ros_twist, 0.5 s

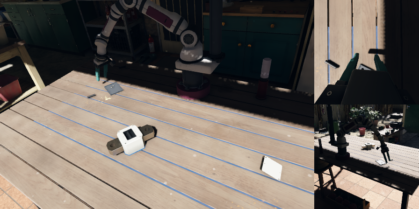R 134 -526 52, 1 -37 -93, -99 10 -5, 44. Camera 872 454 650, -63 -51 -59, -54 83 -14

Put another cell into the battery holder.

twist: {linear: {x: -0.074, y: -0.018, z: 0.002}, angular: {x: 0.01, y: -0.02, z: -0.69}}
gripper: {position: 0.044}
